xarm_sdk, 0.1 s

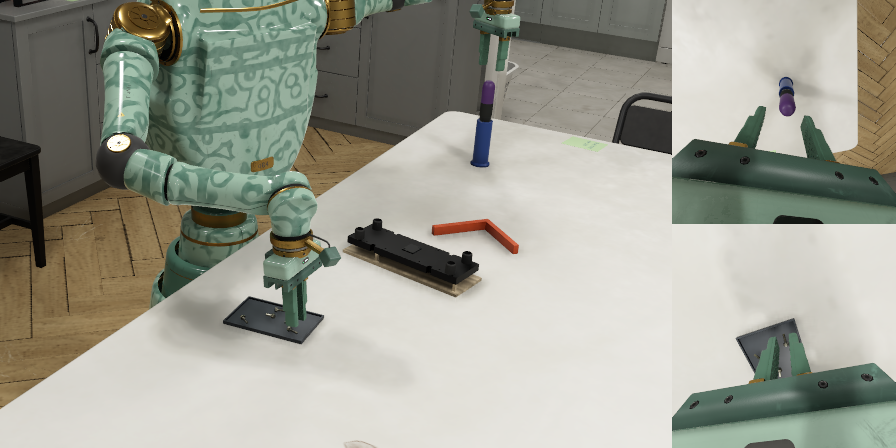R 569 -250 38, 8 3 -100, 33 -94 0, 16. L 235 625 262, 1 -1 -100, -99 17 -1, 50. Base. Camera 1615 -1150 851, -66 62 -42, 67 74 5
right.set_servo_cartesian([569.0, -250.3, 38.0, -179.8, -5.0, 19.4])
right.set_gripper_position(120)
left.set_servo_cartesian([234.6, 625.0, 262.0, -179.6, -0.4, -99.9])
left.set_gripper_position(389)
base.move(0.0, 0.0, 0.0)

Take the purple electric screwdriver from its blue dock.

right.set_servo_cartesian([569.2, -250.6, 37.8, -179.8, -4.9, 19.4])
left.set_servo_cartesian([232.7, 629.7, 262.1, -179.8, -0.1, -99.8])
